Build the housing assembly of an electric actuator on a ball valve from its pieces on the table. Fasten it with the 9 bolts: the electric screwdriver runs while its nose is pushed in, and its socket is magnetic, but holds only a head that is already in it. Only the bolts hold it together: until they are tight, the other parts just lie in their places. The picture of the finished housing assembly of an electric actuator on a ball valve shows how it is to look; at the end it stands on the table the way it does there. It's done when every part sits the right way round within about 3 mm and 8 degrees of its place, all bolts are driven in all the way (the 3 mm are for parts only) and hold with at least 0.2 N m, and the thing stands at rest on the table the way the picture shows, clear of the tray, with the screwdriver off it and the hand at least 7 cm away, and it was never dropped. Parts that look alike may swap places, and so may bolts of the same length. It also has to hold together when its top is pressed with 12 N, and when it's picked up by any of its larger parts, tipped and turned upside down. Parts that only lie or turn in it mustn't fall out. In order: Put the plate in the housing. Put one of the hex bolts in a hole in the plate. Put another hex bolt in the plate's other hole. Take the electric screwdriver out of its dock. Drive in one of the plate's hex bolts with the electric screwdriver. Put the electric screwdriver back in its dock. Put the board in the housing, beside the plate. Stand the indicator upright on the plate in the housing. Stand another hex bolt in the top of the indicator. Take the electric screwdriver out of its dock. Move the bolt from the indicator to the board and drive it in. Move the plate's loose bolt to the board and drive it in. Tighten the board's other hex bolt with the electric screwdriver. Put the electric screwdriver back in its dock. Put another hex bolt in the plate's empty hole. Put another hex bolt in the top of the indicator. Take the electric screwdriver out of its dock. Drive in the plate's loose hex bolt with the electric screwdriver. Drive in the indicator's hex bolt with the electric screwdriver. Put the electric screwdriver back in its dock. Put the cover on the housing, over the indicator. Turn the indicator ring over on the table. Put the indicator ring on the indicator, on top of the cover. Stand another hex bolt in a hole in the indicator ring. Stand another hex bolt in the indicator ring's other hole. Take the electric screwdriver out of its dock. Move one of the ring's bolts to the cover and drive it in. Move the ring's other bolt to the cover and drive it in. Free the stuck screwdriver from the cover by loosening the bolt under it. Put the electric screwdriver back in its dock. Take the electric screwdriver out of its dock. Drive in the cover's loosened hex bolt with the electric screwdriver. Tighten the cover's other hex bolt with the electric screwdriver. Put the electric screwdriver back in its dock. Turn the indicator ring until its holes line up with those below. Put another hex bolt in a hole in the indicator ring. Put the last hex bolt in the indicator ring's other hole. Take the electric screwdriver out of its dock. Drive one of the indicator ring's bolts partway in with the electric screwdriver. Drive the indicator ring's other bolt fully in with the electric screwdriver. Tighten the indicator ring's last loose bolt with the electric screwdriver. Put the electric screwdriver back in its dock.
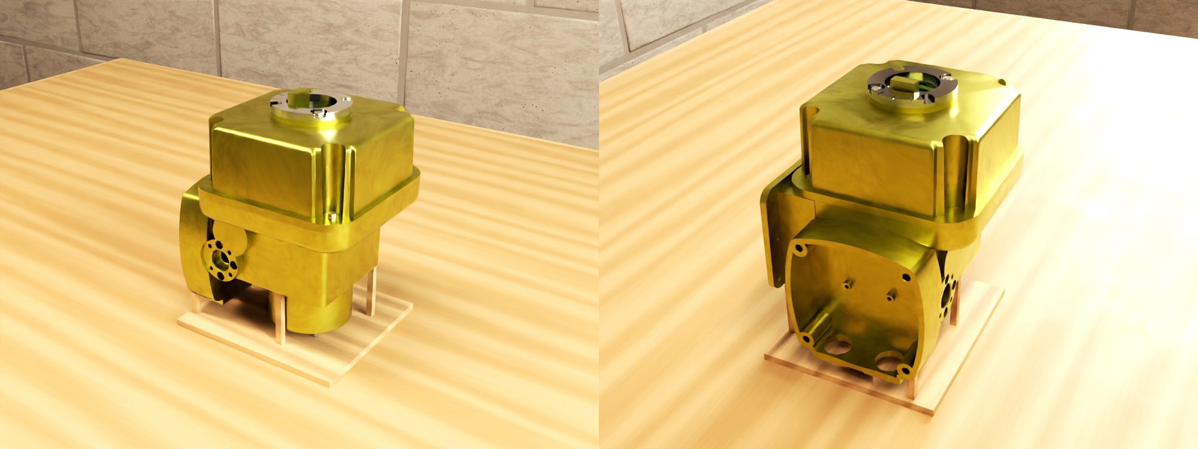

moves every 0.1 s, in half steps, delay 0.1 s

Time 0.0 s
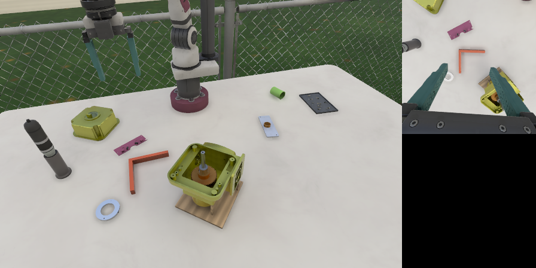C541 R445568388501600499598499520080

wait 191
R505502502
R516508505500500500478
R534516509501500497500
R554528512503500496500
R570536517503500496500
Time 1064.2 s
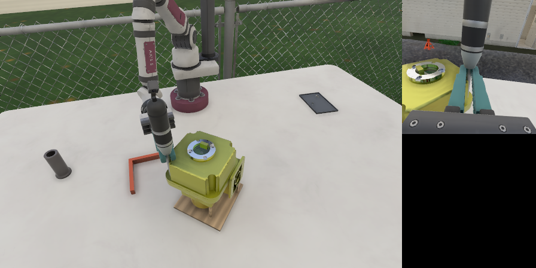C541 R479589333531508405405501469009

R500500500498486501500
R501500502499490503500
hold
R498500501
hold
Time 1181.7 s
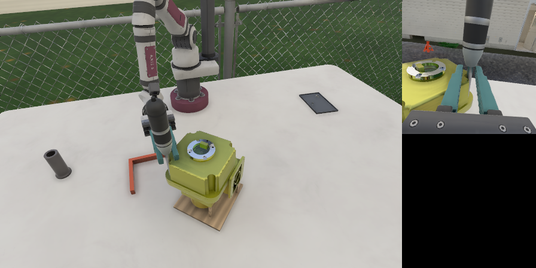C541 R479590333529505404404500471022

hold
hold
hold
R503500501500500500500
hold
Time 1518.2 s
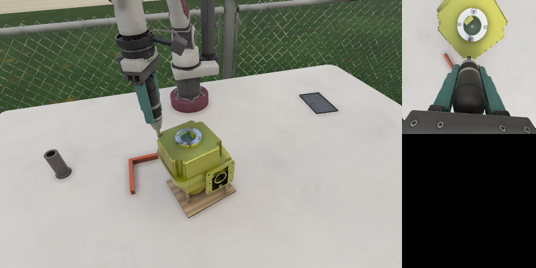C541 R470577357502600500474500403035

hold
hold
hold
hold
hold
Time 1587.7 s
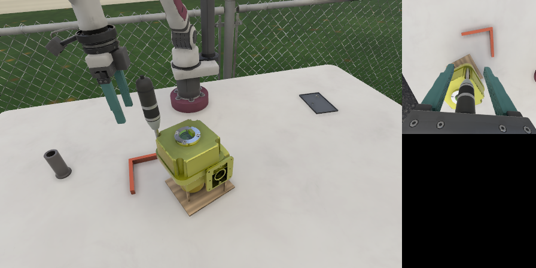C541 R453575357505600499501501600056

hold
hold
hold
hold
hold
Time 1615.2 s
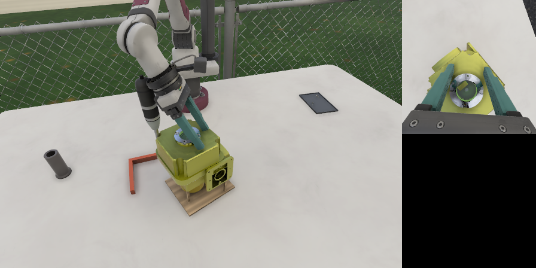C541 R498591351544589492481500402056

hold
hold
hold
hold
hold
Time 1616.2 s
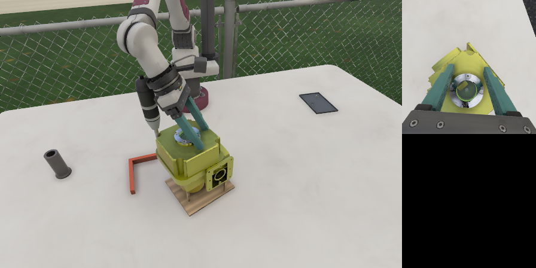C541 R498591351544590492481500402056

hold
hold
R501516502501500497500
hold
R501518502501500497500
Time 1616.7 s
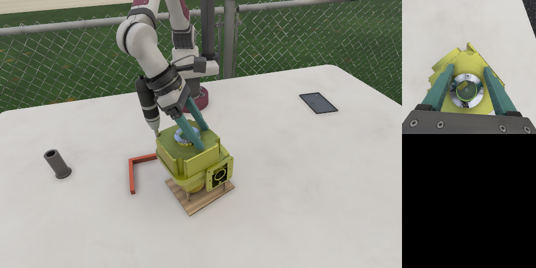C541 R498591351544589491481500402056

R501520502500500496500
hold
hold
hold
hold
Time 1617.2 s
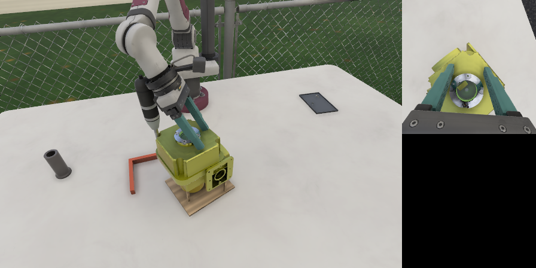C541 R498591351545589491481500402056

hold
hold
hold
hold
hold
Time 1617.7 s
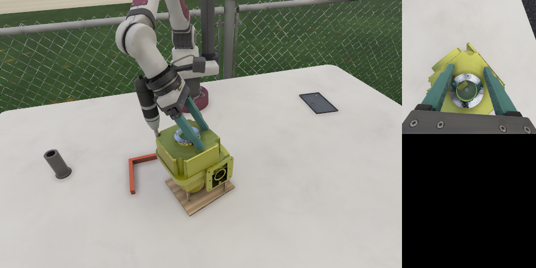C541 R498591351545589491481500402056

hold
hold
R500520500500500496500
hold
R500520500502500495500
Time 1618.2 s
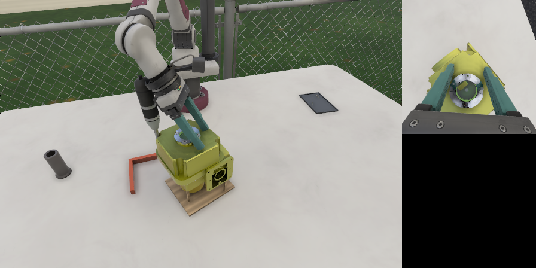C541 R498591351545589491481500402056

R500520500501500493500
hold
hold
hold
hold
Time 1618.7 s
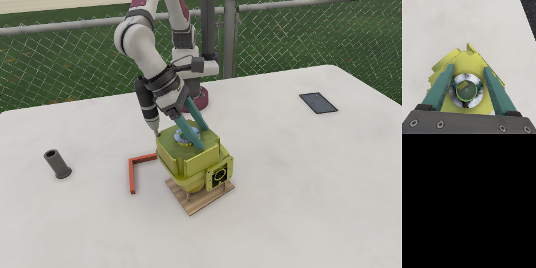C541 R498591351546588491481500402056

hold
hold
hold
hold
hold
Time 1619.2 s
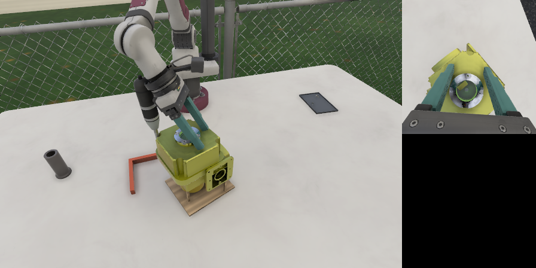C541 R498591351546588491481500402056

hold
R500520500499500494500
hold
R500520500500500491500
hold
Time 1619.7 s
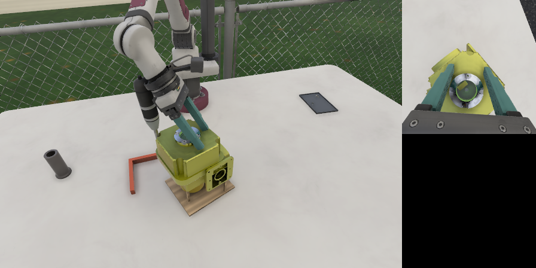C541 R498591351547588491481500402056

hold
hold
R501520502500498491500
hold
hold
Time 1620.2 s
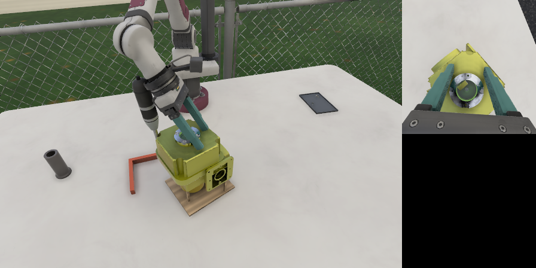C541 R498591351547587490480500402056

hold
hold
hold
hold
hold
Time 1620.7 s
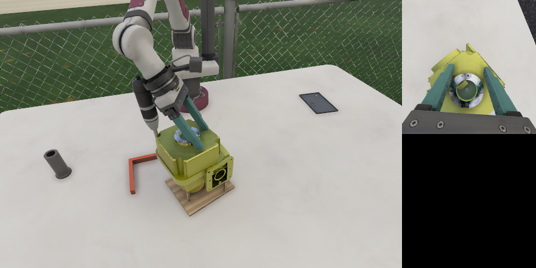C541 R498591351547587490480500402056

hold
hold
hold
hold
hold
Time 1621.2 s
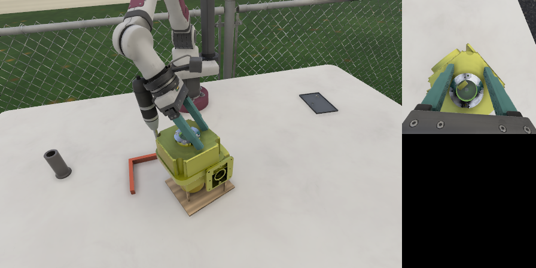C541 R498591351547587490480500402056

hold
hold
hold
hold
hold
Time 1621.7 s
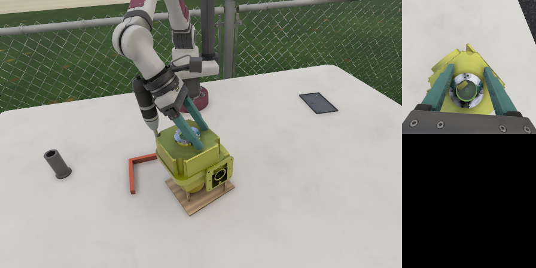C541 R498591351547587490480500402056

hold
hold
hold
hold
hold
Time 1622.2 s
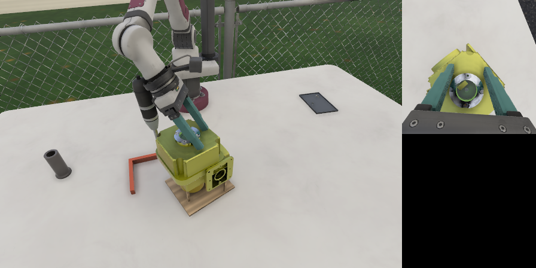C541 R498591351548587490481500402056

hold
hold
hold
hold
hold
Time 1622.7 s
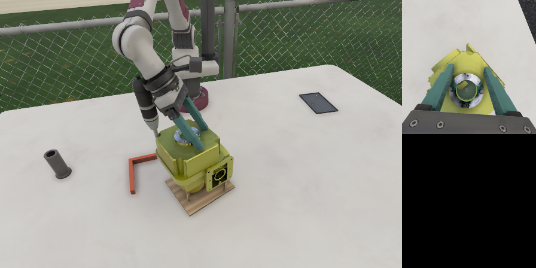C541 R498591351548587490481500402056

hold
hold
hold
hold
hold
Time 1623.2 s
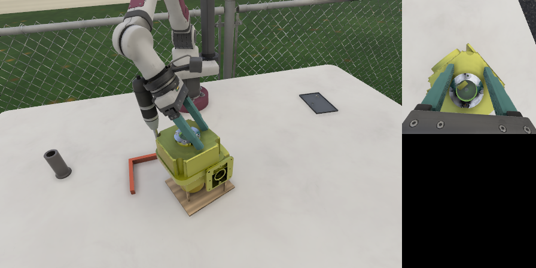C541 R498591351547587490481500402056

hold
hold
hold
hold
hold
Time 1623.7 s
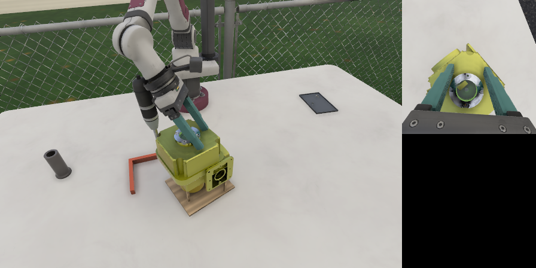C541 R498591351547588491481500402056

hold
hold
hold
hold
hold
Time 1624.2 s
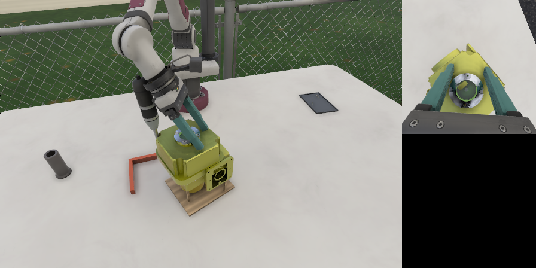C541 R498591351548587490481500402056

hold
hold
hold
hold
hold
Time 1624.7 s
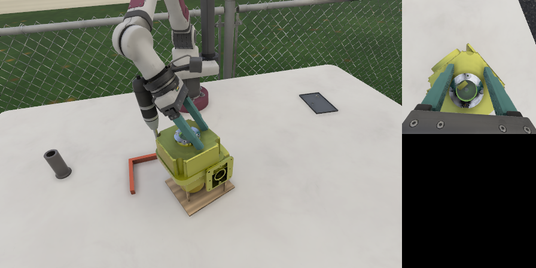C541 R498591351548587491481500402056

hold
hold
hold
hold
hold
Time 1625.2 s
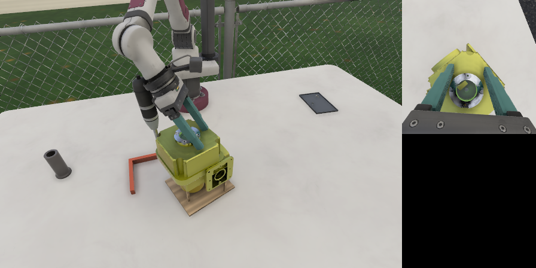C541 R498591351547588491481500402056

hold
hold
hold
hold
hold
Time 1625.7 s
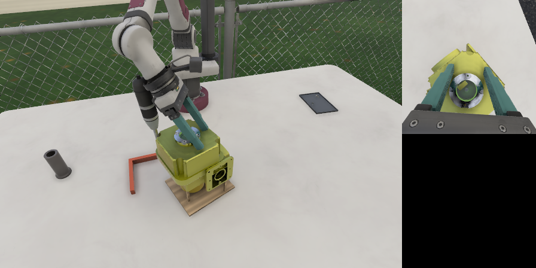C541 R498591351548587491481500402056

hold
R503520501500498491500
R503518501499498489500
hold
R503518501499498489500
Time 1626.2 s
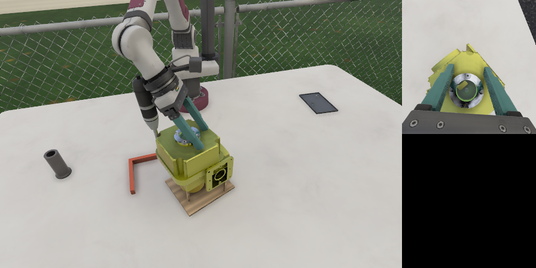C541 R498591351548587490481500402056

R503518501500498487500
hold
hold
hold
hold
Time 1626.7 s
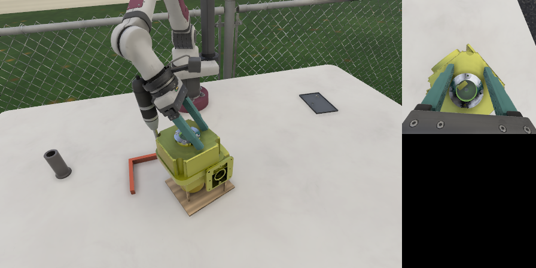C541 R498591351549587490481500402056

hold
hold
hold
hold
hold
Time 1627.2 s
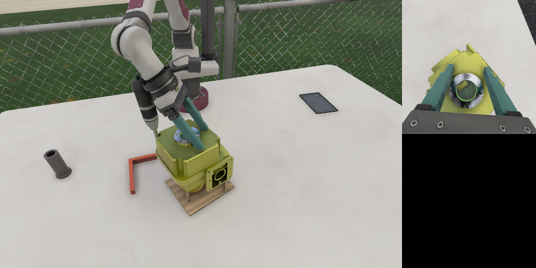C541 R498591351549587490481500402056

hold
hold
R503516501500500487500
R503516501499500485500
hold
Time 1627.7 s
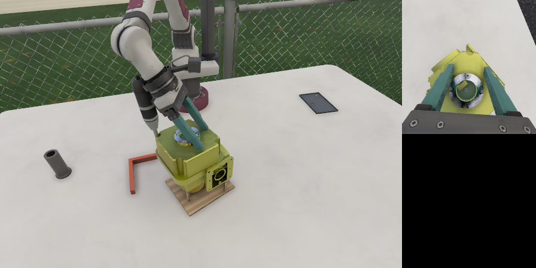C541 R498591351549587490481500402056

R503516501499498485500
hold
hold
hold
hold
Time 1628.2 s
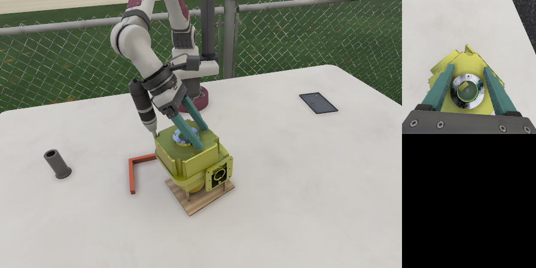C541 R498590350549586485477496403056

R500500500500500500500
hold
hold
hold
hold
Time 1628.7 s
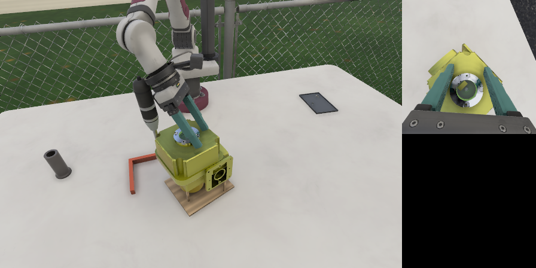C541 R498590350546587483476494403056

hold
hold
hold
hold
hold
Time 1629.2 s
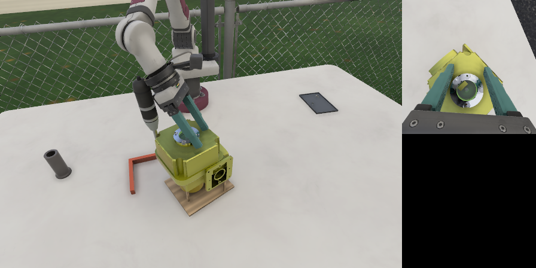C541 R498590350546587484476495403056

hold
hold
hold
hold
hold
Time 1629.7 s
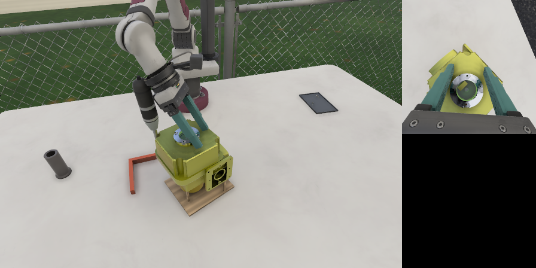C541 R498590350546587484476495403056

hold
hold
hold
hold
hold
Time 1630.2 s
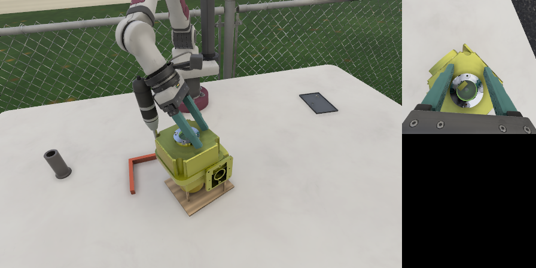C541 R498590350546587484476495403056

hold
hold
hold
hold
hold
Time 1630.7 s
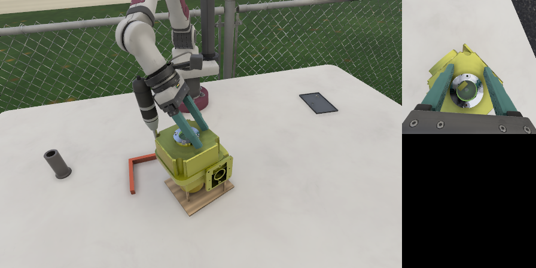C541 R498590350546587484476495403056

hold
hold
hold
hold
hold
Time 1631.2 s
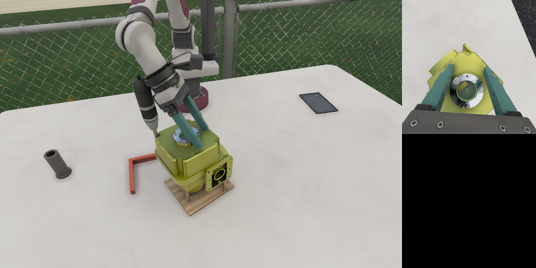C541 R498590350546587484476495403056

hold
hold
hold
hold
hold
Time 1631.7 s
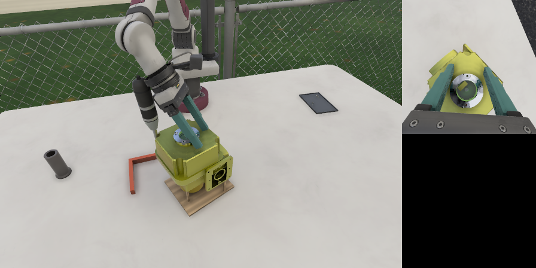C541 R498590350546587484476495403056

hold
hold
hold
hold
hold
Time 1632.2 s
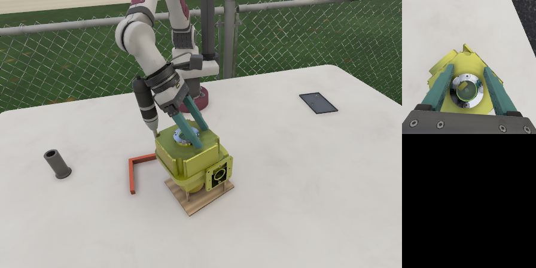C541 R498590350546587485476495403056

hold
hold
hold
hold
hold
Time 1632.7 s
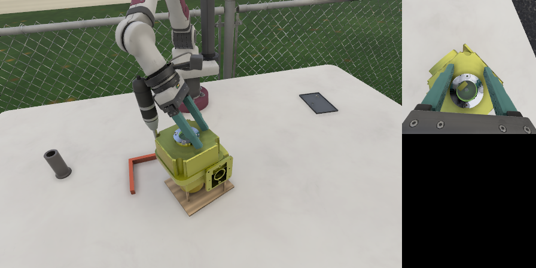C541 R498590350546587485476495403056

hold
hold
hold
hold
hold
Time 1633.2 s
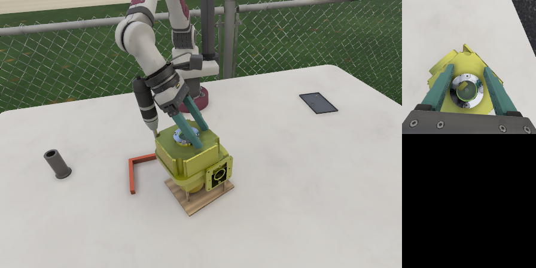C541 R498590350546587485476495403056

hold
hold
hold
hold
hold
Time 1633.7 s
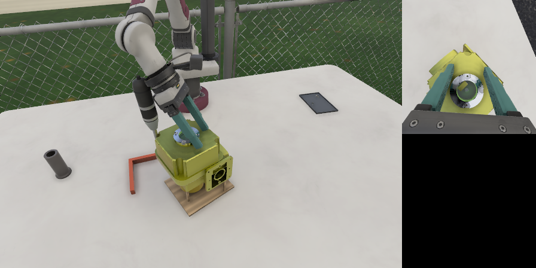C541 R498590350546587485477495403056

hold
hold
hold
hold
hold
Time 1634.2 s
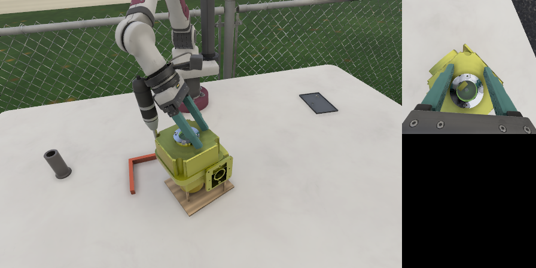C541 R498590350546587485477495403056

hold
hold
hold
hold
hold
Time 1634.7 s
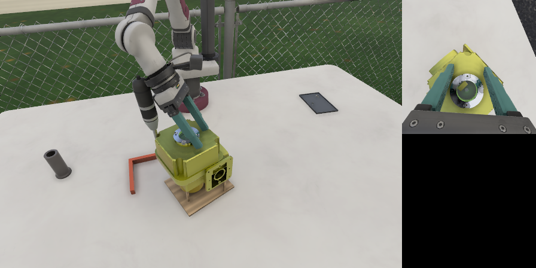C541 R498590350546587485477495403056

hold
hold
hold
hold
hold
